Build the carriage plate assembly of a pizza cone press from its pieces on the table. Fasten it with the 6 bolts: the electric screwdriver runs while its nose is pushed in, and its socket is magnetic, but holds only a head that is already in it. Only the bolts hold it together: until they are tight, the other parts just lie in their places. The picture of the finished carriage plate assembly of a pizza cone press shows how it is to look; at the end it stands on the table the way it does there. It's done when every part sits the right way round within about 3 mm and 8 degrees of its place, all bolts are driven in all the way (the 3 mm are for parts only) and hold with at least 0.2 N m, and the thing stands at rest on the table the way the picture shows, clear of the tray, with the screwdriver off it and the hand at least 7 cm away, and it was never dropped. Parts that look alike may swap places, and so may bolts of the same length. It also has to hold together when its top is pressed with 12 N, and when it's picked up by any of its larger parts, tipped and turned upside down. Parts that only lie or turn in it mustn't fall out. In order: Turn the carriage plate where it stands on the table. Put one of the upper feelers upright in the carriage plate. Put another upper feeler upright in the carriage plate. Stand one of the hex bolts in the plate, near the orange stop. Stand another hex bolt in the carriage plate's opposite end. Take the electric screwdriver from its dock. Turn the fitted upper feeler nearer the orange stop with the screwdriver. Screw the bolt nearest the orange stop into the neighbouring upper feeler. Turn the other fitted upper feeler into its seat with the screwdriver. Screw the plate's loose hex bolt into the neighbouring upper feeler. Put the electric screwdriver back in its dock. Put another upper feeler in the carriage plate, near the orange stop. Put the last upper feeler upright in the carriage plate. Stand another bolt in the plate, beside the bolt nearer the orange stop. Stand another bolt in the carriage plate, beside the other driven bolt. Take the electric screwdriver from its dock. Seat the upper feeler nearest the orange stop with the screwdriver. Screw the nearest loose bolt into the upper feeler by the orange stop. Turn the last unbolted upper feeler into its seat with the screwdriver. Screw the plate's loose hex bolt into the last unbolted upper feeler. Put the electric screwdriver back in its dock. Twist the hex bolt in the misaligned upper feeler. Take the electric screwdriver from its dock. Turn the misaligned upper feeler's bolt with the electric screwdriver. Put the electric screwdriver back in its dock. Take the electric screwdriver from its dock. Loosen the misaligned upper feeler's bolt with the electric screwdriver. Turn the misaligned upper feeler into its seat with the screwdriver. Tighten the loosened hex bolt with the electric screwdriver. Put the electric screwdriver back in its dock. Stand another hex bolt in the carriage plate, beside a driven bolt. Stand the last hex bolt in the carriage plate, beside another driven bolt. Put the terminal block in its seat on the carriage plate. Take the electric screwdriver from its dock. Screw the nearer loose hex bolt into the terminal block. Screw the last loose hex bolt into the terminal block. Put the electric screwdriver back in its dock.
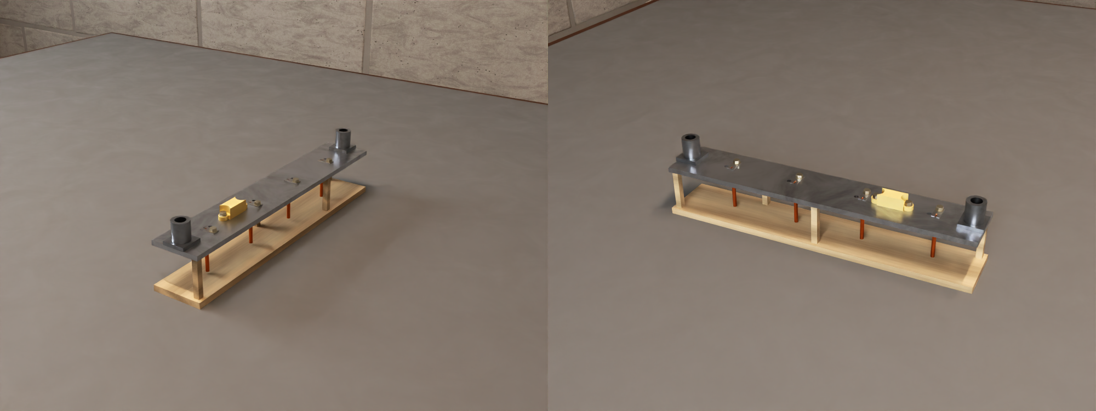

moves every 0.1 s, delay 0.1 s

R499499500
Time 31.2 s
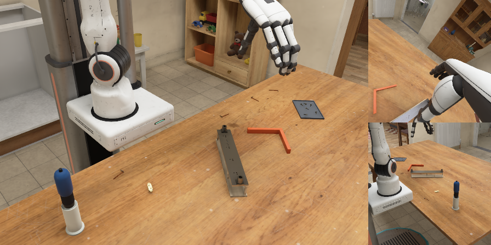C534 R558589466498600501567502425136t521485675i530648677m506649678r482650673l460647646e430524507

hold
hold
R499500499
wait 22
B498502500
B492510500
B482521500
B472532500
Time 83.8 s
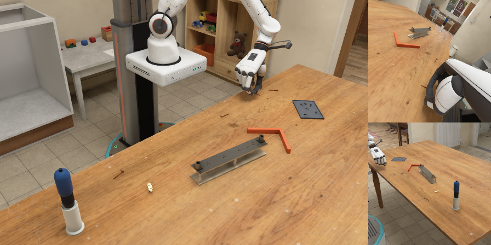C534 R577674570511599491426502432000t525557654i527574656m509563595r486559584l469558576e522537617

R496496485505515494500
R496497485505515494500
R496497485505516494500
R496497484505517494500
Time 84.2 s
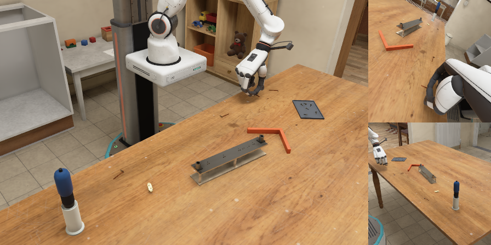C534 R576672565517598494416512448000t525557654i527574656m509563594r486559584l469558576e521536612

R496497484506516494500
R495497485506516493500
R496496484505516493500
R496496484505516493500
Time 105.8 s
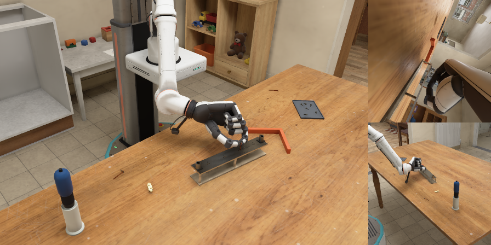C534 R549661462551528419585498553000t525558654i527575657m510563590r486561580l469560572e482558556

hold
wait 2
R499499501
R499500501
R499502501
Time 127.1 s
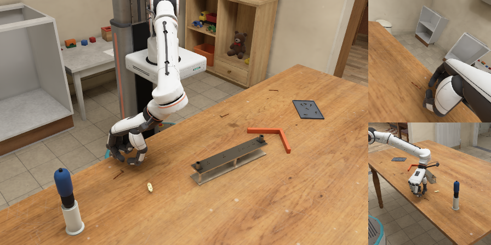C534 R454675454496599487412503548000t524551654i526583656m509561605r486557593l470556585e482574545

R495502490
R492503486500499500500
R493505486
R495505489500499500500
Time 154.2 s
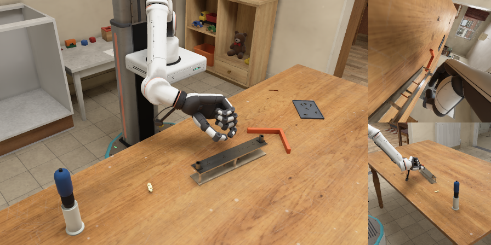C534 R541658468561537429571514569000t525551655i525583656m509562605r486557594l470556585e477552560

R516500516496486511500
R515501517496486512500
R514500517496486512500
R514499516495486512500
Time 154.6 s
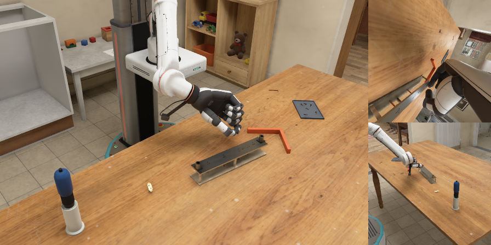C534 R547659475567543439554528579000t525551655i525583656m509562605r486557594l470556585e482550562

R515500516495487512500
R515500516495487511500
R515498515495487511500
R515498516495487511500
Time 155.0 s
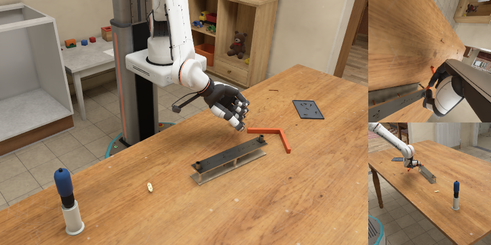C534 R554661483570552451528544585000t525551655i525583656m509562605r486557594l470556585e488547566

R515499516494487511500
R515500515494487511500
R515499515494487511500
R514499515494486511500
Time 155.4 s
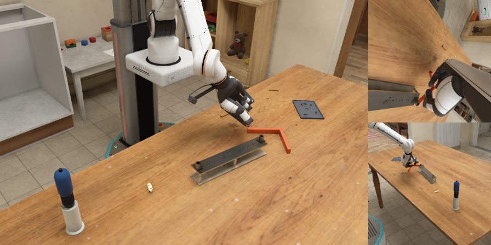C534 R561661490570559460502554584000t525551655i525583656m509562605r486557594l470556585e493545570

R514498515493487511500
R514499516493487511500
R514500517493487510500
R514501516492487510500
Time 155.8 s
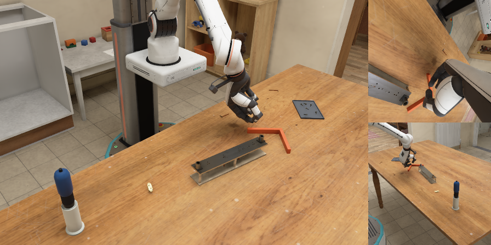C534 R566662497567567467475561575000t525551655i525583656m509562605r486557594l470556585e499543575

R514501515492487510500
R514501515493487509500
R514500514493486509500
R514499515492486509500
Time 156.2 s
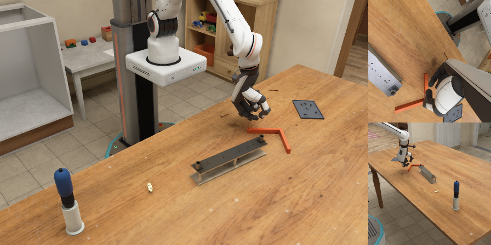C534 R572663504563573473452564560000t525551655i525583656m509562605r486557594l470556585e505542580

R515499516491487509500
R515500516491487509500
R515499516492486508500
R514500516492486508500
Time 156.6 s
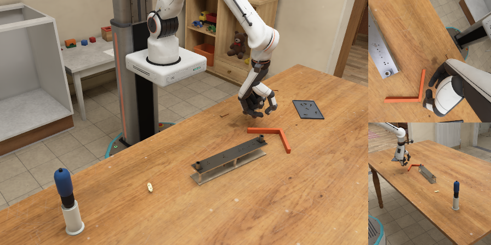C534 R578664511558578476432563539000t525551655i525583656m509562605r486557594l470556585e510541585

R514501516491486507500
R513501516491486507500
R513499515491486507500
R513499515491486507500
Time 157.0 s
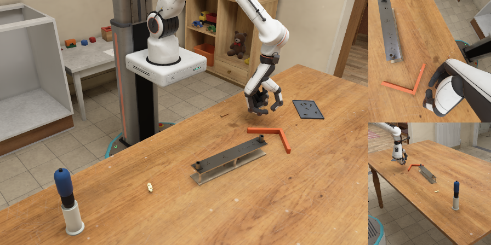C534 R584665517554581478420558514000t525551655i525583656m509562605r486557594l470556585e514540591

R512501515491486506500
R513501515491486506500
R513501516491486506500
R513500516491486506500
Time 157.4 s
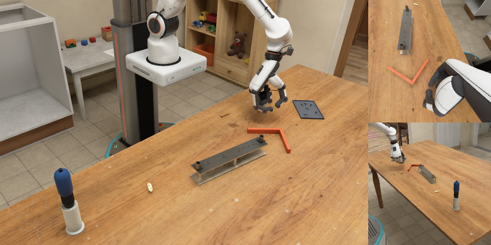C534 R589665523551583479414549488000t525551655i525583656m509562605r486557594l470556585e518539596

R514499516491485505500
R514499516491485505500
R514500516491485505500
R515501516492485504500
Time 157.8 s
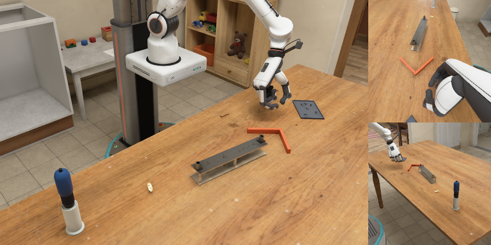C534 R595665529549585478415540465000t525551655i525583656m509562605r486557594l470556585e520539601

R516500517492485504500
R515500517491485504500
R514500517491484504500
R514499516492484503500
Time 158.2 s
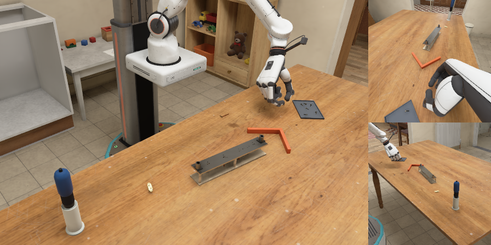C534 R602666536547585479426526439000t525551655i525583656m509562605r486557594l470556585e523539606

R515499515492484503500
R515500515492484503500
R514501515492485502500
R513500514494487501500
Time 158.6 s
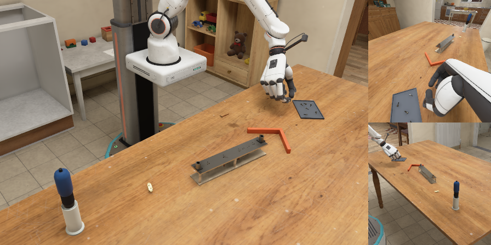C534 R609666542547586480440515421000t525551655i525583656m509562605r486557594l470556585e525539610

R512501512496489501500
R508502508498494500500
R502504504
hold
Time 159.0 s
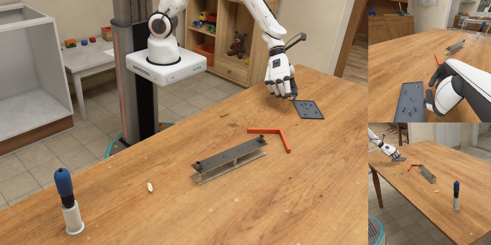C534 R615667547549586482456506410000t525551655i525583656m509562605r486557594l470556585e526540612

R499500500500500500500
hold
hold
R498499500
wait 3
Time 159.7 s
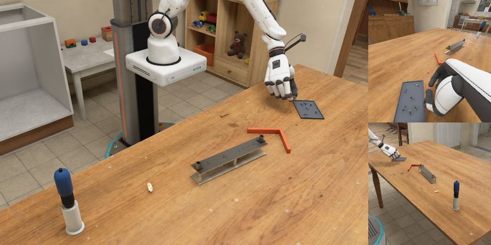C534 R616668548549585482456506410000t525551655i525583656m509562605r486557594l470556585e527540612

hold
R499499500
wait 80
R499497500
R499495500
R502498507500502500500
R507504516500506500500
R512510524500509500500
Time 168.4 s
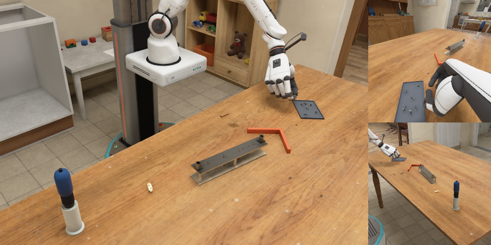C534 R616667548549585482456506411000t525551655i525583656m509562605r486557594l470556585e527540613

R514515528500512500500
R511516525499511500500
R508514517500507500500
R503510508501503499500
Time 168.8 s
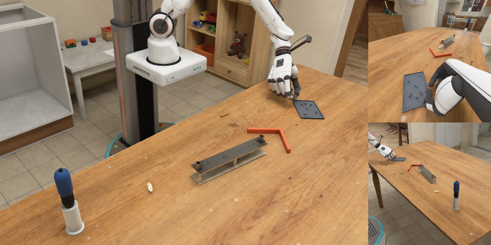C534 R621673560545585473441505419000t525551655i525583656m509562605r486557594l470556585e537548618

R500506503500501499500
R499502501
hold
R499499499
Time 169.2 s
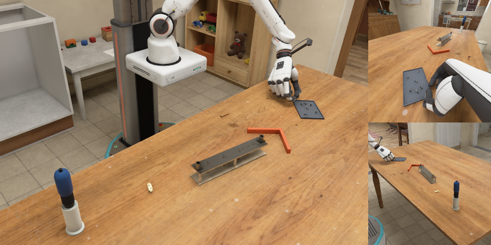C534 R622676562544585472438506421000t525551655i525583656m509562605r486557594l470556585e540551619

hold
hold
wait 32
R500499500
R502499498
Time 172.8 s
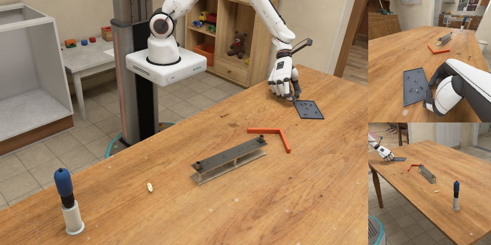C534 R622676562544585472439506421000t525551655i525583656m509562605r486557594l470556585e540551619

R505499495
R509499492
R510500492501501500500t500501500i500499500r500500499
R509501494t500503499i500497499m500500497r500500497l501500497
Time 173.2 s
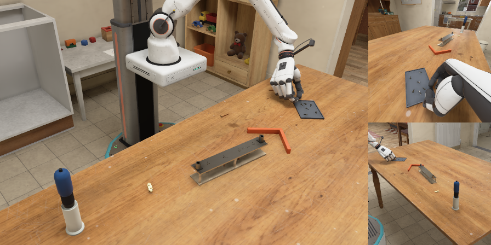C534 R625676560544585472439506421000t525551655i525583656m509562605r486557594l470556585e541552618

R505503496t500504498i501496498m500499495r500500496l501501496
R502504497t500499500i500499500m500500501r500500501l500500501
R500503498i500501501l500499502
R499504499l500499502
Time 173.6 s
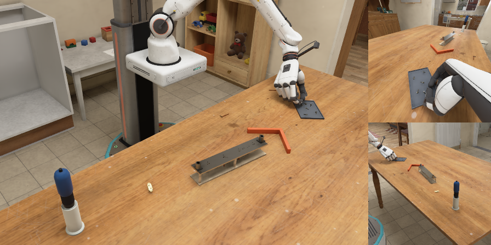C534 R628678558544586472438506422000t525554653i526580655m509561602r486557591l470556582e544555616

R498503500
R498502500
hold
hold
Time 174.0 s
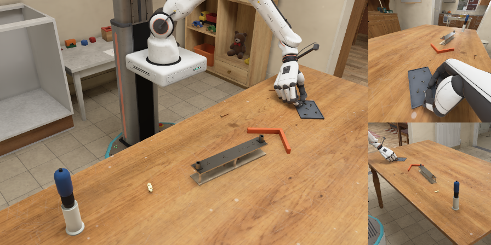C534 R628680557544585472438506422000t525551654i526582656m509562605r486557594l470555584e544556616

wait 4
R499500500
R499500500499499500500
R499500500
R498500501500500500500
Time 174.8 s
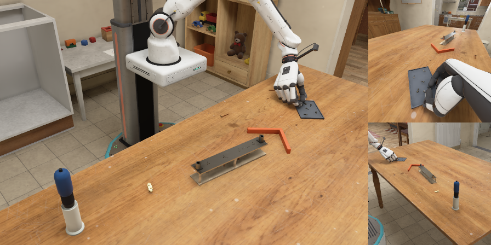C534 R628680557544585472439506421000t525551654i526582656m509562605r486557594l470555584e544556616

hold
R499499500
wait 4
R498500500
hold
hold
R499501500
hold
Ri499501501
hold
hold
R498500500501500499500
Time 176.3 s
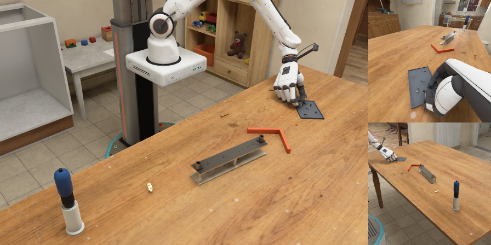C534 R628680557544585472439505421000t525551654i526582656m509562605r486557594l470555584e545556616

R498499501i499501501
hold
R499500500
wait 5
Rt500505500i501495500
